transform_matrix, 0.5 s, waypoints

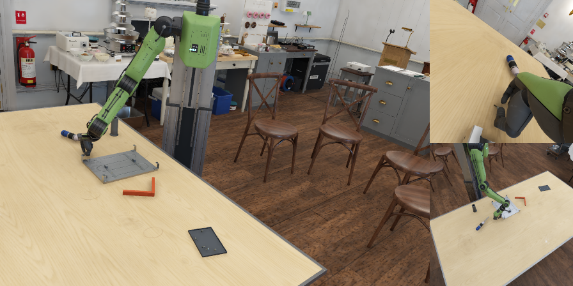R 282 -482 766, -4 -4 -100, -84 -53 6, 3, tips 18 34 107, 18 60 108, 6 43 74, -10 40 66. Base. Camera 1981 -69 1657, -91 11 -40, 5 99 15
matrix: 0.535 -0.844 -0.044 0.282 -0.845 -0.534 -0.038 -0.482 0.009 0.057 -0.998 0.766; gripper: 0.003; thumb: 0.018 0.034 0.107; index: 0.018 0.060 0.108; middle: 0.006 0.043 0.074; ring: -0.010 0.040 0.066
base: 0.000 0.000 0.000

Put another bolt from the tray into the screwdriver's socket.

matrix: 0.498 -0.866 -0.045 0.286 -0.867 -0.496 -0.045 -0.491 0.016 0.061 -0.998 0.760; gripper: 0.002; index: 0.019 0.059 0.108
